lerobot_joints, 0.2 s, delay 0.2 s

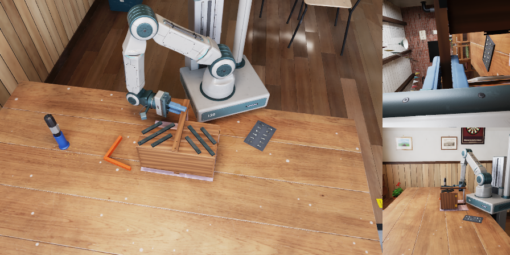R joints 95 47 2 128 37 94 -86, 186 -202 943, 65 76 1, 0 1 -100, 14. Torso joints 502. Base. Camera 996 -430 1937, -57 19 -80, 30 95 0
{"j1.pos": 94.8, "j2.pos": 46.6, "j3.pos": 2.0, "j4.pos": 128.1, "j5.pos": 37.4, "j6.pos": 93.7, "j7.pos": -85.5, "grip.pos": 13, "t1.pos": 502.4, "forward.pos": 0.0, "left.pos": 0.0, "turn_left.pos": 0.0}

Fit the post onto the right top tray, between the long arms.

{"j1.pos": 94.9, "j2.pos": 46.3, "j3.pos": 2.1, "j4.pos": 128.3, "j5.pos": 37.6, "j6.pos": 93.8, "j7.pos": -85.7, "grip.pos": 0, "t1.pos": 502.3, "forward.pos": 0.0, "left.pos": 0.0, "turn_left.pos": 0.0}
